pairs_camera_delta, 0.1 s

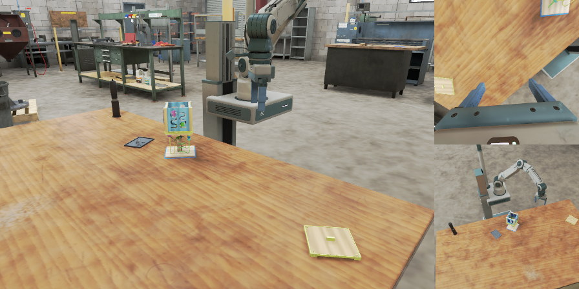R 126 -129 988, 0 94 35, -9 -35 93, 96. Base. Camera 1231, 0 -94 -35

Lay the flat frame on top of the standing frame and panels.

position x=+0 y=+0 z=+0 | base forward=+64 left=+0 turn_left=+0.0
